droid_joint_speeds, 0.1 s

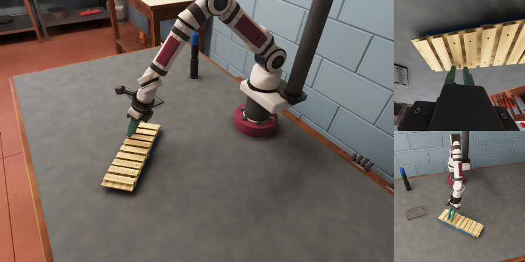R joints 8 43 101 -49 30 -102, 465 -134 54, 22 -32 -92, 84 55 1, 18. Camera 667 580 685, -42 -63 -66, -85 53 4

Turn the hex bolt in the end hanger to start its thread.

[0.31, 0.24, -0.73, 1.34, 0.94, -2.01, 0.77]
